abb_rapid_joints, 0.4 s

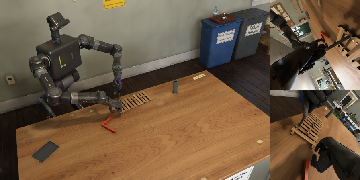R joints 75 22 -91 71 92 -43 -26, 547 -9 802, 0 0 -100, 37 93 0, 3, tips 18 34 106, 18 60 108, 6 43 75, -10 40 66, -21 39 59. L joints 41 53 -56 114 -130 18 107, 523 117 918, 94 -16 -30, 19 98 7, 0, tips 64 -97 79, 21 -29 72, 5 -27 62, -12 -25 57, -29 -45 74. Torso joints 281. Base. Camera 1502 -984 2001, -50 63 -59, 81 59 -5
T_ROB_R: MoveAbsJ [75.3,22.0,-91.0,71.1,92.2,-42.9,-25.7], vmax, fine, tool0;
T_ROB_R: g_MoveTo 3.1;
T_ROB_R: Set_thumb [17.7,33.6,106.4];
T_ROB_R: Set_index [18.0,60.1,108.0];
T_ROB_R: Set_middle [6.1,43.2,74.6];
T_ROB_R: Set_ring [-9.8,40.1,66.0];
T_ROB_R: Set_little [-21.4,39.1,59.4];
T_ROB_L: MoveAbsJ [40.6,52.9,-56.1,113.9,-130.1,18.3,107.4], vmax, fine, tool0;
T_ROB_L: g_MoveTo 0.0;
T_ROB_L: Set_thumb [63.5,-97.0,78.6];
T_ROB_L: Set_index [20.6,-28.8,72.5];
T_ROB_L: Set_middle [4.9,-26.6,61.8];
T_ROB_L: Set_ring [-11.8,-25.3,56.6];
T_ROB_L: Set_little [-28.9,-45.4,73.7];
Set_torso [281.1];
Set_base [0.0,0.0,0.0];

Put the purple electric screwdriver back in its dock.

T_ROB_R: MoveAbsJ [75.3,21.9,-91.0,71.0,92.3,-43.1,-25.8], vmax, fine, tool0;
T_ROB_R: Set_thumb [17.9,33.7,105.7];
T_ROB_R: Set_index [17.9,60.5,108.1];
T_ROB_R: Set_middle [6.0,43.2,74.7];
T_ROB_R: Set_ring [-9.8,40.1,65.2];
T_ROB_R: Set_little [-21.3,39.2,59.5];
T_ROB_L: MoveAbsJ [38.5,52.4,-56.1,112.6,-132.2,15.5,106.6], vmax, fine, tool0;
T_ROB_L: Set_thumb [64.2,-96.0,79.8];
T_ROB_L: Set_index [21.6,-28.9,68.5];
T_ROB_L: Set_middle [5.4,-28.0,61.1];
T_ROB_L: Set_ring [-11.4,-26.1,54.5];
T_ROB_L: Set_little [-28.9,-45.1,74.0];
Set_base [-0.1,-0.1,0.0];
